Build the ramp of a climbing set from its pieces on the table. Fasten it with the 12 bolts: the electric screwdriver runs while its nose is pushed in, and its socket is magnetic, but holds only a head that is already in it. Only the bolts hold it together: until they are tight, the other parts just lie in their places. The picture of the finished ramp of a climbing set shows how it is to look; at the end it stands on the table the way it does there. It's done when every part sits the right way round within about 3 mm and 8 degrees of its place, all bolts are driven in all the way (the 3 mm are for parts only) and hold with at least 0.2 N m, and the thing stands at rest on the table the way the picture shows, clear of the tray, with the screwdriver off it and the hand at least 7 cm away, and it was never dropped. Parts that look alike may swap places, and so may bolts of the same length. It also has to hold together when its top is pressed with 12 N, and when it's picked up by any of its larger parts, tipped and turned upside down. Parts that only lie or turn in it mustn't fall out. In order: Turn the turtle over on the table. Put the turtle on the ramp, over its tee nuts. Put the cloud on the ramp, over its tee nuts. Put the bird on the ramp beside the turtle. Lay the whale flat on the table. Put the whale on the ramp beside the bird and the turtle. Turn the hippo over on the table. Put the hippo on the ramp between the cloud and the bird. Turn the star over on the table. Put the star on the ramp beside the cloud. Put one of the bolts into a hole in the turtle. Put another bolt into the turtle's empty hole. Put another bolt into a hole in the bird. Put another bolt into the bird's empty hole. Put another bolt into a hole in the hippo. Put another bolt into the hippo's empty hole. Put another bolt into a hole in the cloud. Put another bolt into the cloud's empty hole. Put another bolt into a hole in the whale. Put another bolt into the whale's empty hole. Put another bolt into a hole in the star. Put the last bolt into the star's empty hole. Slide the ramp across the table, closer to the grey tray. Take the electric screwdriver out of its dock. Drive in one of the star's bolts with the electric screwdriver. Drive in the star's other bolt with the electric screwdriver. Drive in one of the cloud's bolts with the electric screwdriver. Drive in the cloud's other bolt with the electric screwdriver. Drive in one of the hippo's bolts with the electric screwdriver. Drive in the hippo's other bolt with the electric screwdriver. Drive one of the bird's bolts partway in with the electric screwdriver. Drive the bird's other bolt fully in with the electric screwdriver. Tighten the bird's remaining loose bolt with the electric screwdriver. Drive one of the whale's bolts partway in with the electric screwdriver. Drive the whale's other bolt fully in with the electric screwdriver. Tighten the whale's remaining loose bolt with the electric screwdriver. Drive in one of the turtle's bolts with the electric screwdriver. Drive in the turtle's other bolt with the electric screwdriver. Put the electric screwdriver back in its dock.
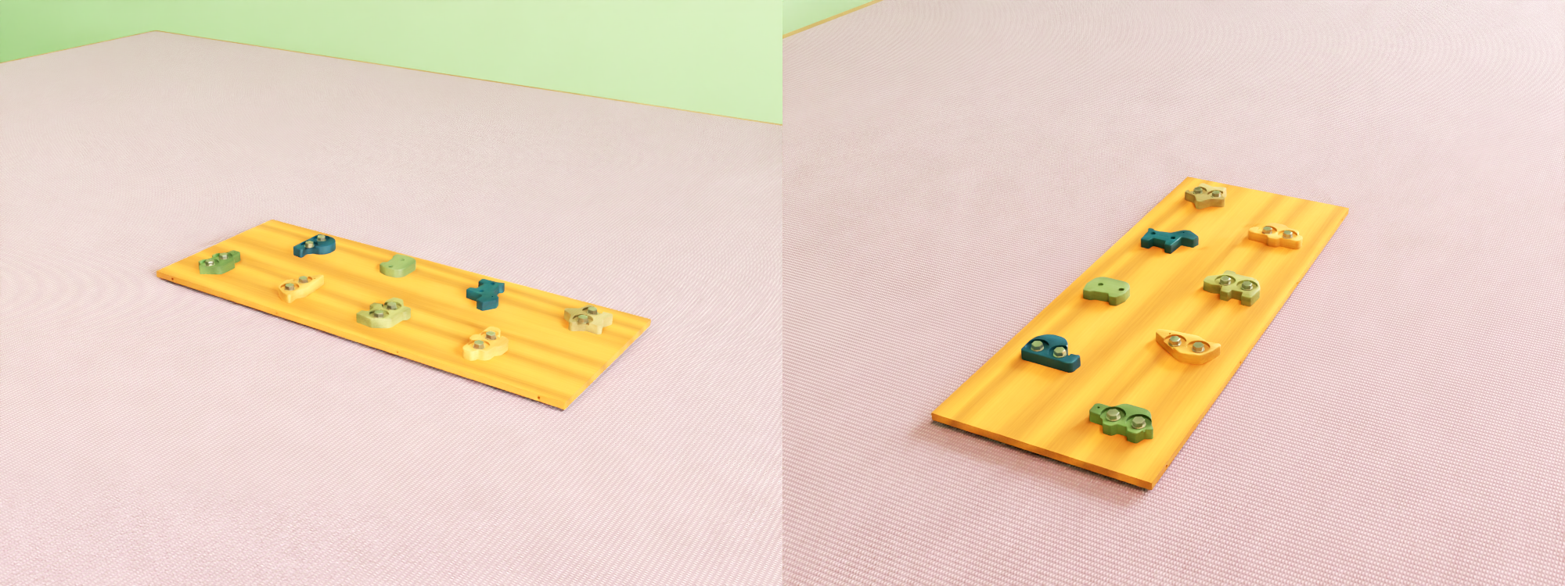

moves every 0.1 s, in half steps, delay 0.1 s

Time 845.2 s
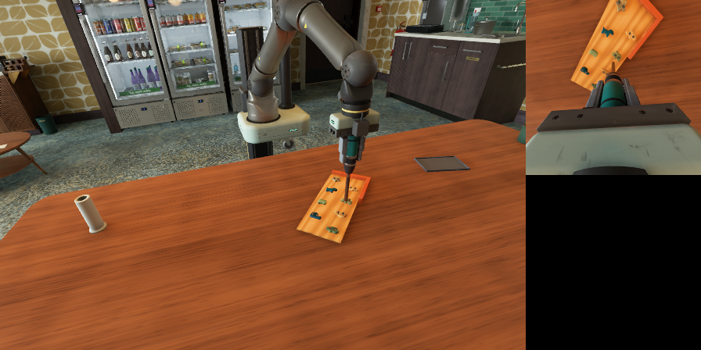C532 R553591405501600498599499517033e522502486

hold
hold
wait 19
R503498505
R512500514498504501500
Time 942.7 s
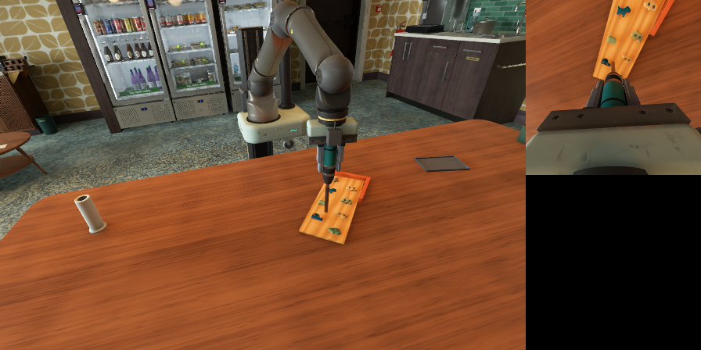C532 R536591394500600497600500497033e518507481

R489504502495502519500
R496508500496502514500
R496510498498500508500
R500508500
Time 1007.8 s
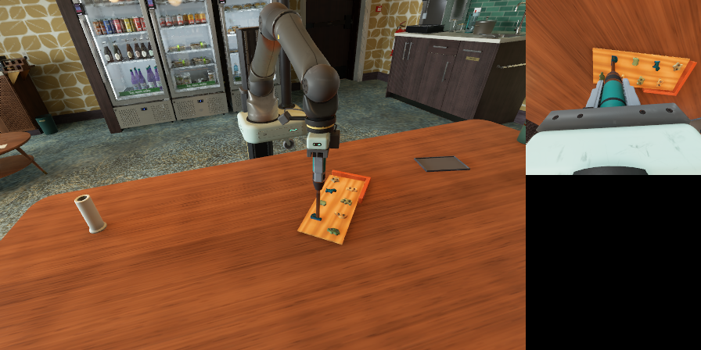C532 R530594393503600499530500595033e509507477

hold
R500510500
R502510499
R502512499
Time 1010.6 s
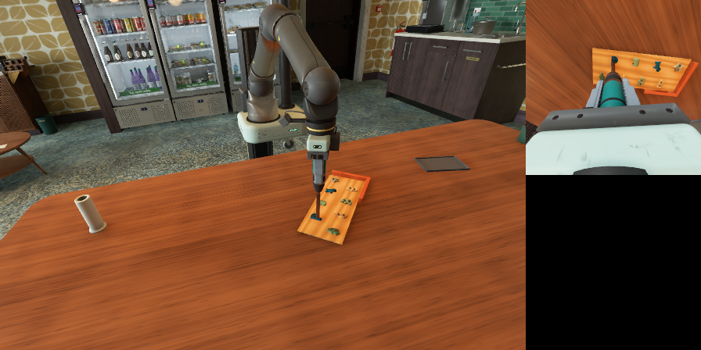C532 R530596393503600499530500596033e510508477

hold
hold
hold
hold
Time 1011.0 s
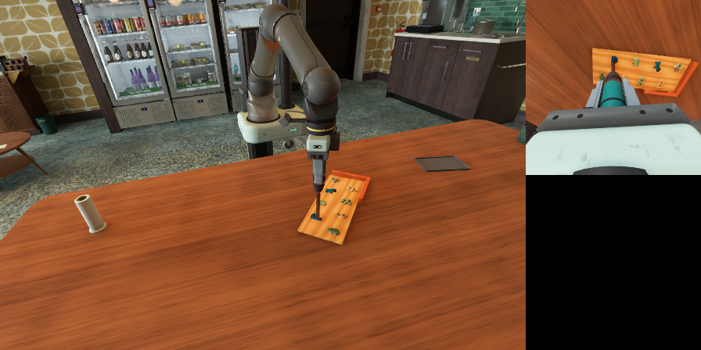C532 R530596393503600499530500596033e510508477

hold
hold
hold
hold
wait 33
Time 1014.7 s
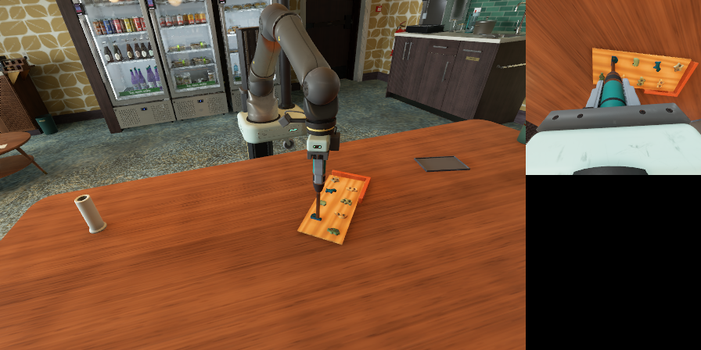C532 R530596393503600499530500595033e510508477

hold
hold
hold
hold
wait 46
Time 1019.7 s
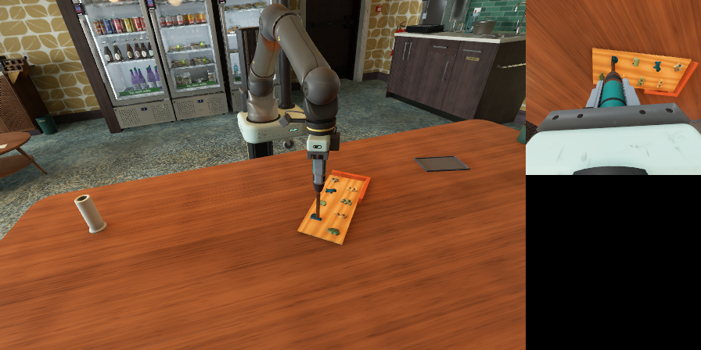C532 R530596393503600499530500595033e510508477

hold
hold
hold
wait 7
R500516500
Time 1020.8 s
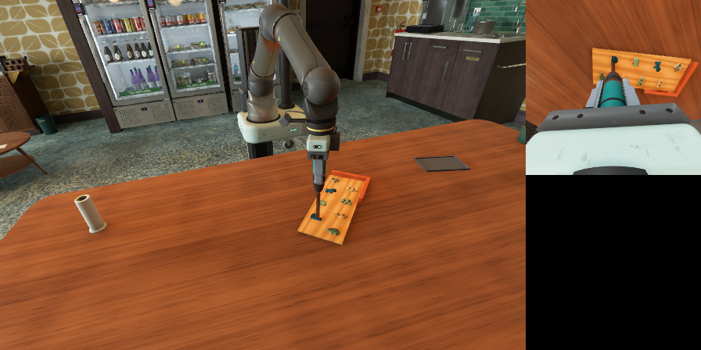C532 R530596393503600499530500595033e510508477

R501512502500502500500
R501506502
R502500503
R506500503499500503500
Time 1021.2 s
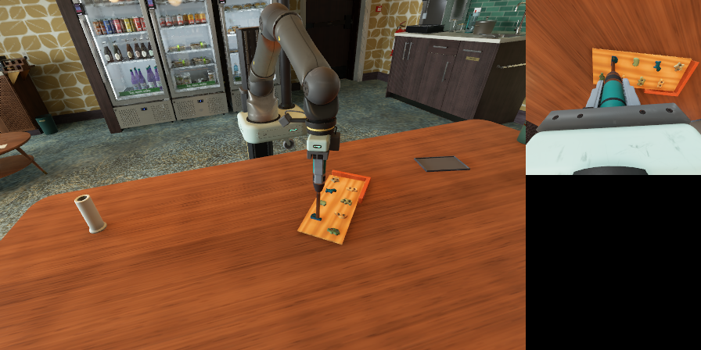C532 R530595393503600499531500595033e510508477

R515502505499500510500
R526502508497500518500
R534506510493500525500
R537508511493500527500
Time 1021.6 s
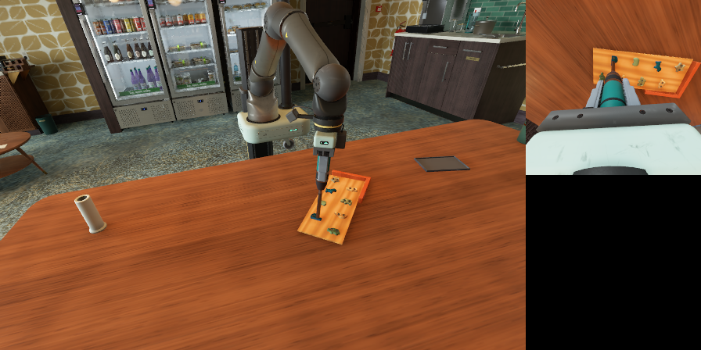C532 R533595394494600496530505595033e515507479

R537510511493500527500
R537512511493500527500
R535512512493500527500
R528504509495500519500
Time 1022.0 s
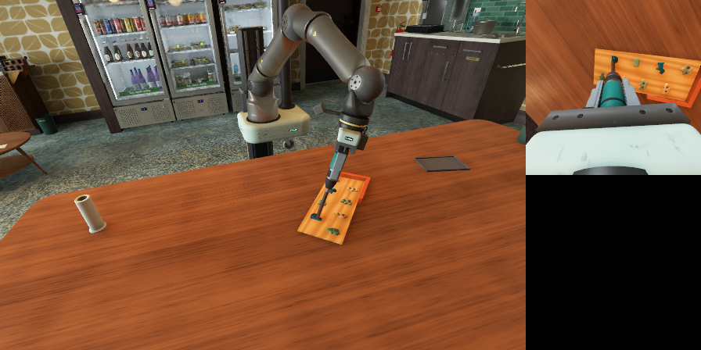C532 R541596396471595490528519594033e529510482

R517492506498500508500
R506484499496510498500
R502482492492524491500
R497484483489546481500
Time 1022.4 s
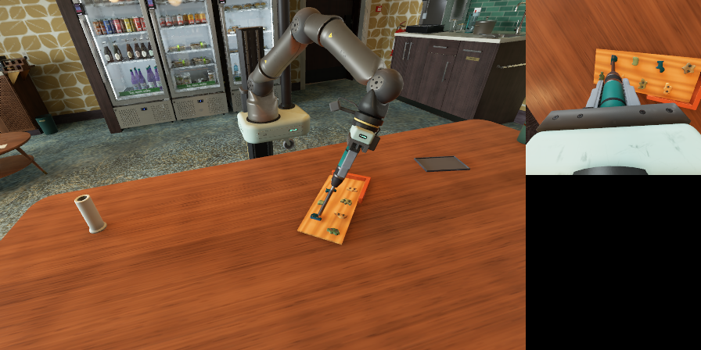C532 R545596398462592487527524593033e535512484

R493486476486566471500
R492488470485576467500
R493488467485580467500
R493490467491580468500
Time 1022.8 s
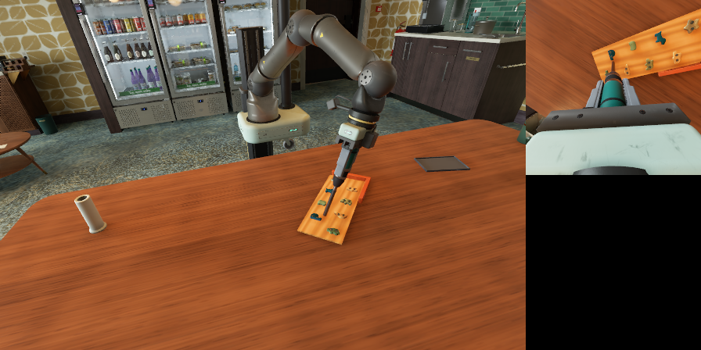C532 R545593393474596492565524572033e530514480

R494492469495580468500
R494492473498570473500
R493494481500554479500
R497496490500532488500
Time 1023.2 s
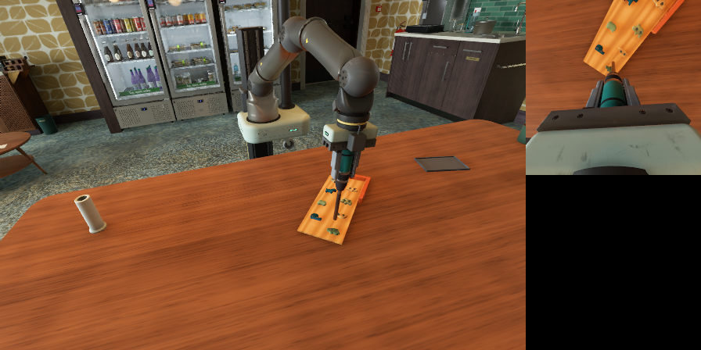C532 R543591387494600496598507520033e524518475

R500496496
hold
hold
hold
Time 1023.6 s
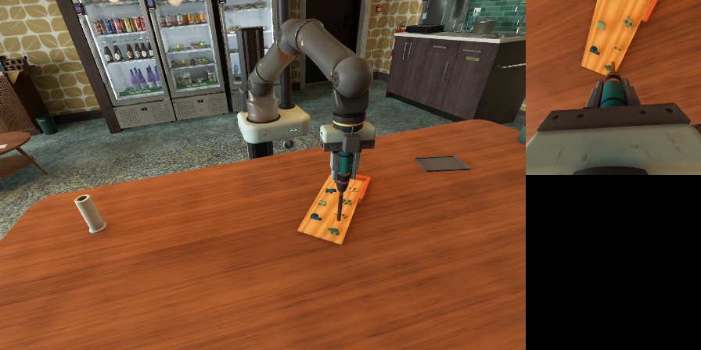C532 R543591384500600497600500500033e523519473

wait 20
R497500495
R492502482
R488504472500502500500
R486504469
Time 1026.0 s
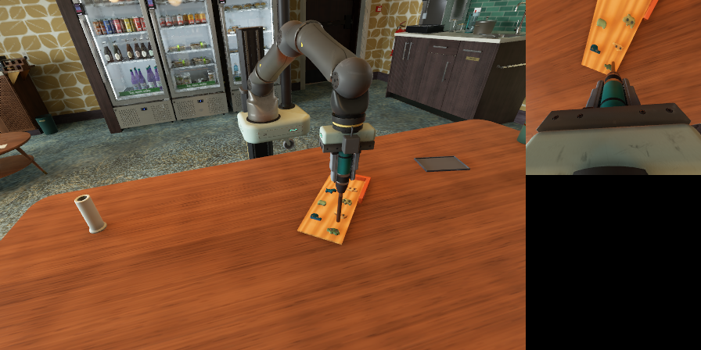C532 R542591383500600497600500500033e522521472

R490504476
R494508485
R500506496
R503504501500496500500
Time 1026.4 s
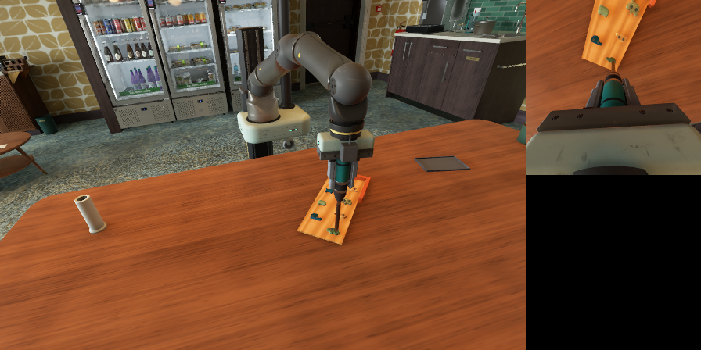C532 R540593377500600497600500500033e521528467

R503502501500494500500
R504502502500492500500
R504502502500488500500
R504502502500478500500
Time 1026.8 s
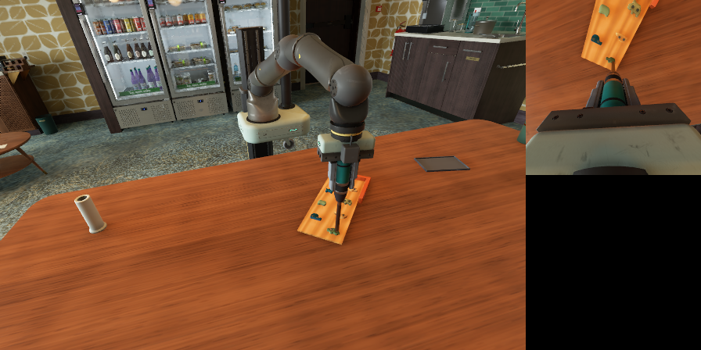C532 R540593378500600496600500504033e521528467

R503500501502460499500
R503500501502438499500
R503500501502422499500
R501500502502414499500
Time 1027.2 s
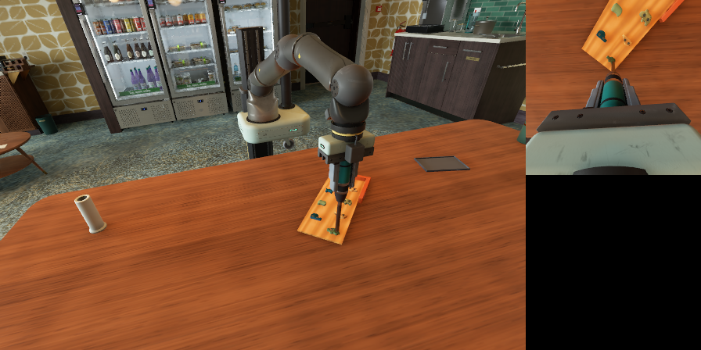C532 R541593378500600497594501534033e520528467

R501500502503414498500
R501500502503414498500
R501500502502414499500
R501500502502414499500
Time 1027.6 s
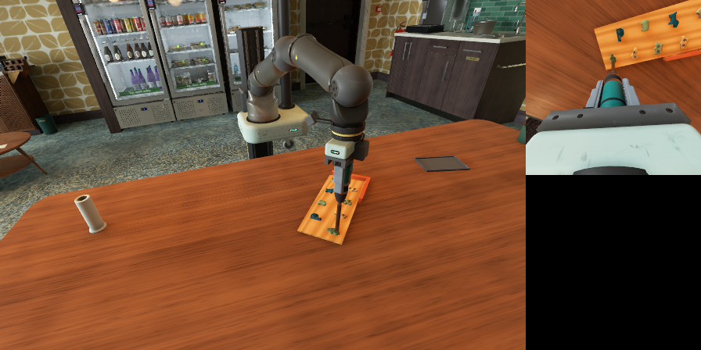C532 R541593378501600498554501584033e517529466

R501500502502414499500
R501500502502414496500
R499500503502426496500
R501500502501452497500
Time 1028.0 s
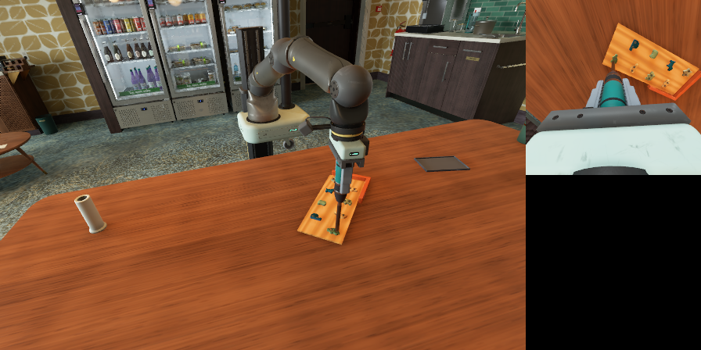C532 R541593378502600500490500600033e515530465

R498500501501474497500
hold
R497500499501498497500
R500500500
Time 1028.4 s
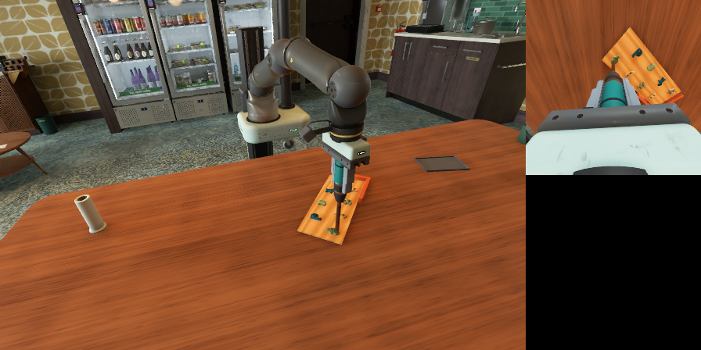C532 R540593378502600501467500594033e514531465

hold
hold
hold
hold
R500502500
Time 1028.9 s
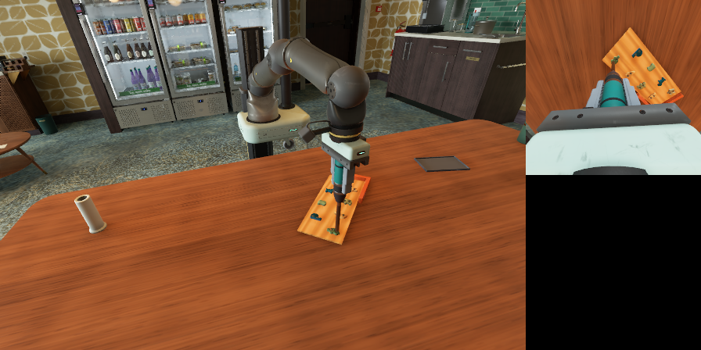C532 R540593378503600501466500594033e514531465

hold
R500500500
hold
hold
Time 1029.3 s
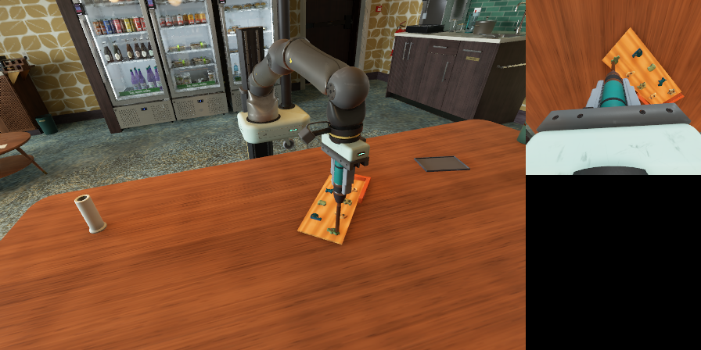C532 R540594378503600501466500594033e514531465

hold
hold
hold
hold
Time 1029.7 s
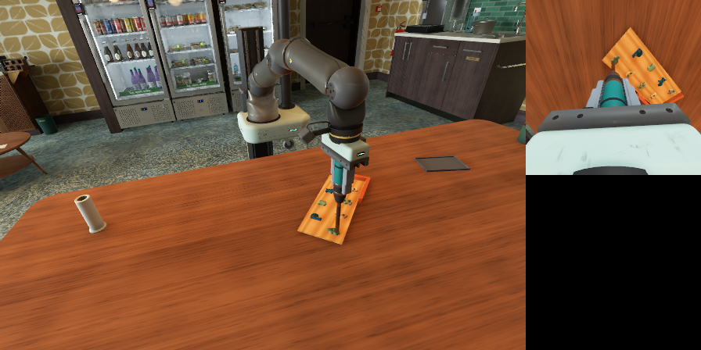C532 R540593378503600501466500594033e514531465

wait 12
R501500502
R501504502
R501506502
R502510499
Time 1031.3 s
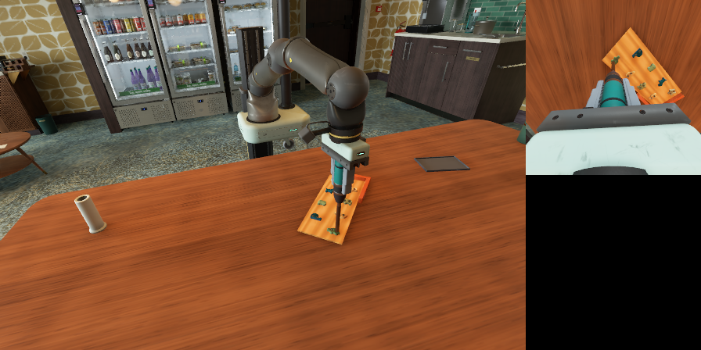C532 R540594378503600501466500594033e514530465

hold
R501508502502500499500
R501508502
hold
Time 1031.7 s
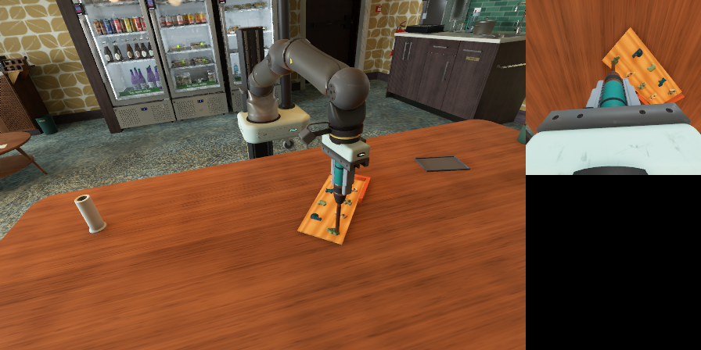C532 R540594378503600501466500594033e514531465

R500510500
hold
hold
R503508501
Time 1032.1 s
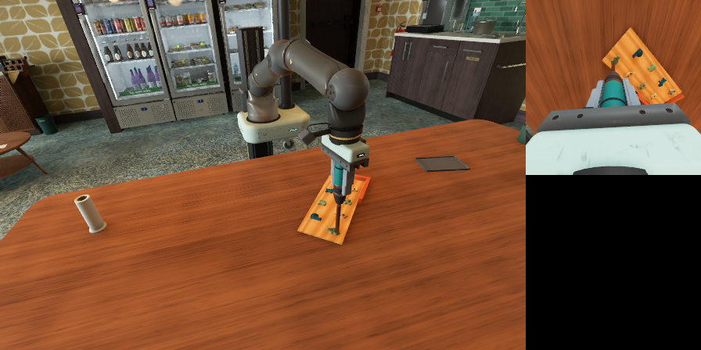C532 R540594378503600501466500594033e514531464

hold
hold
R500510500
R500512500
